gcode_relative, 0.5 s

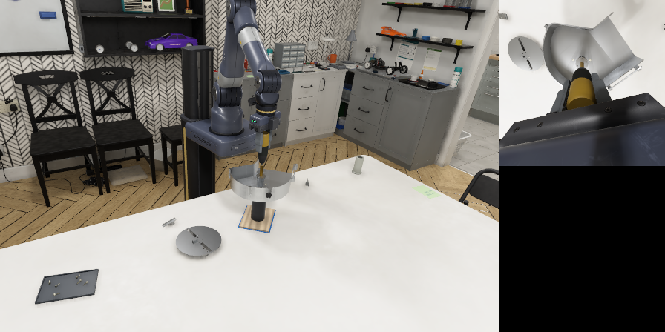R 444 -145 305, 0 0 -100, -14 99 0, 36. Base. Camera 1180 -896 776, -65 61 -46, 66 75 5

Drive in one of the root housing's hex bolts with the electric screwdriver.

G91 G1 X0.2 Y-1.9 Z31.7 A0.0 B0.0 C0.0 S0.0
